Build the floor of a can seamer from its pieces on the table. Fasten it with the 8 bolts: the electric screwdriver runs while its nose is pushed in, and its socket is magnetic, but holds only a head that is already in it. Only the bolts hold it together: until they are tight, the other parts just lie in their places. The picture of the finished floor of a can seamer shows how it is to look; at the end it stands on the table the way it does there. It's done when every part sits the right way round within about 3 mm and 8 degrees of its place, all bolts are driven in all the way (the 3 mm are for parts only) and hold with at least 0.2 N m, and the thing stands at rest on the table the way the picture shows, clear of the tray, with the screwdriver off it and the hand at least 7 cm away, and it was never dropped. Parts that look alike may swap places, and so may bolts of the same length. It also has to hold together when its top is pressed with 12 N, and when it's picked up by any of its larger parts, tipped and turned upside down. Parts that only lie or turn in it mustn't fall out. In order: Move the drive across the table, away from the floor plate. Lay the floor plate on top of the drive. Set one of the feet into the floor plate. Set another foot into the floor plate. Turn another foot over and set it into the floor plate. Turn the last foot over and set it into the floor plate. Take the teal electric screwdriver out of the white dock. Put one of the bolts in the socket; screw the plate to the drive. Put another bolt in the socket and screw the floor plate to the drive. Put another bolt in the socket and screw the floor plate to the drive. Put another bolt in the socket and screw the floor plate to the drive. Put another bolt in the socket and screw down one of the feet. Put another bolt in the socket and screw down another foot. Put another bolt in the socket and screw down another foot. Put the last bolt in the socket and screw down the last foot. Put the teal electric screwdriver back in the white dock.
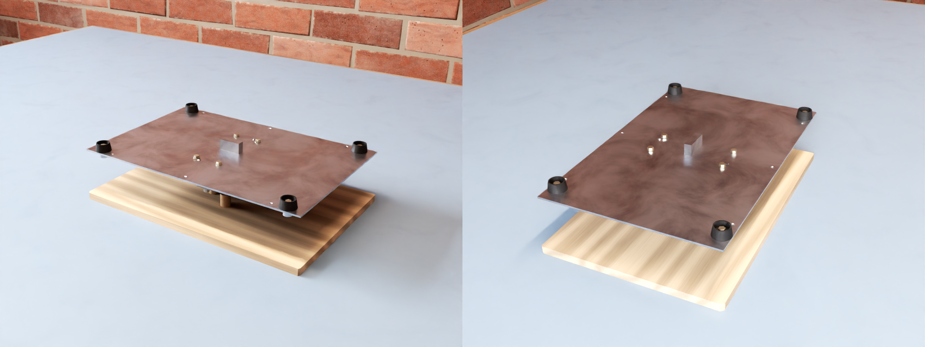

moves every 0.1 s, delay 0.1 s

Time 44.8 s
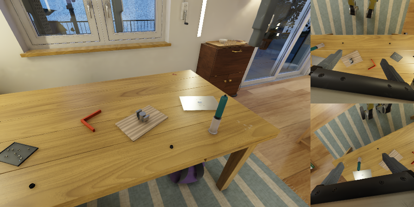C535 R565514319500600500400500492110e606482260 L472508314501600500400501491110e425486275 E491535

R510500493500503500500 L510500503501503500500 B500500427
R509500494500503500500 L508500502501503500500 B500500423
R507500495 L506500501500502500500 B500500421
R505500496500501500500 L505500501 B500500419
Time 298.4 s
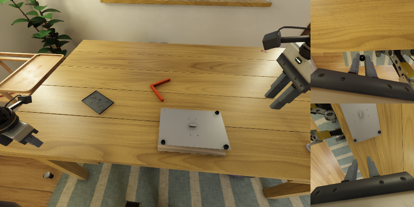C550 R576565307500600500516500599027e625533260 L397614298500600500594500466016e400489279 E505550

R517501484500506500500 L517500522499506500500 B510500451
R516501485500506500500 L517500519500506500500 B510499450
R508500493 B508499460
R497499503500498500500 L496500495501499500500 B504500479
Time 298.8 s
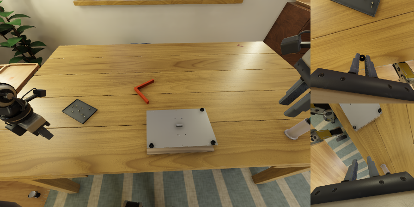C550 R582565301500600500524500597027e628532250 L402614306499600499591500459016e404490285 E505550

R486499513500495500500 L486500483500495500500
R481499516500494499500 L482501479500494499500
R486500512499496499500 L487500484500495500500
R494500506500498500500 L494499491
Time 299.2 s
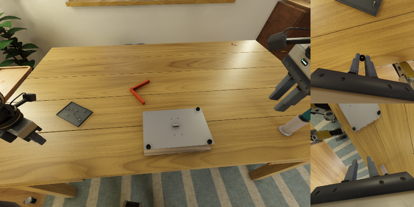C550 R577565306501600499517501599027e626533259 L397614299500600500594500466016e400489280 E505550

hold
R500500501 L500500499500500500500
hold
R499500500 L499501500
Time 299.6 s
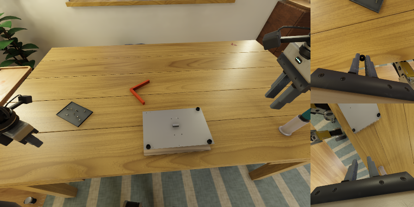C550 R576565307500600500517500599027e625533260 L396614298499600500594500466016e400489280 E505550

R499500500 L499500500
hold
hold
R501500500
hold
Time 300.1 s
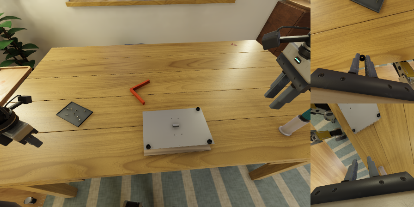C550 R576565307500600500517500599027e625533260 L396614298499600500594500466016e400489280 E505550

hold
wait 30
L499499498500499500500
L498497496500498500500
L497496495500497500500e494497491
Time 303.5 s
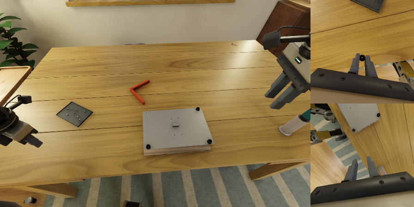C550 R576565307500600500517500599027e625533260 L396613297499600500594501467016e400488279 E505550

L498496494500496500500
L499497492500497500500e494498490
L501498492500498500500e493499490
L503500493500498500500e494501492
